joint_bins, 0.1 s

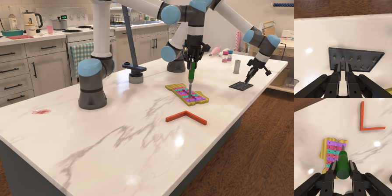R joints 25 4 105 109 89 44, 456 -87 217, -1 0 -100, -32 -95 0, 29. L joints -10 30 95 105 94 168, 615 403 48, -35 1 -94, -5 -100 0, 9. Camera 979 -1115 516, -57 72 -39, 78 62 1

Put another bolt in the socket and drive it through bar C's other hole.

128 128 128 128 128 128 0 128 128 129 128 128 128 29
